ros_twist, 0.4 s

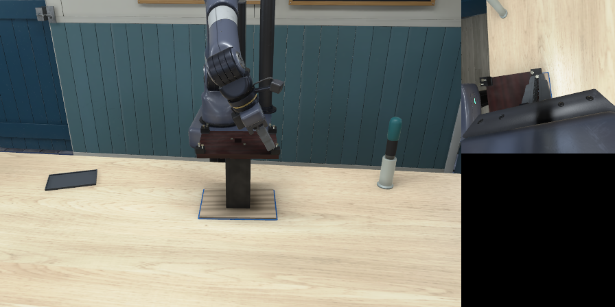R 547 185 220, -16 45 -88, 98 21 -8, 6. Base. Camera 1507 201 649, -90 -10 -43, -11 99 -1

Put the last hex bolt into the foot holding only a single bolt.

twist: {linear: {x: 0.000, y: -0.001, z: 0.000}, angular: {x: 0.00, y: 0.00, z: 0.00}}
gripper: {position: 0.021}
cmd_vel: {linear: {x: 0.000, y: 0.000}, angular: {z: 0.000}}
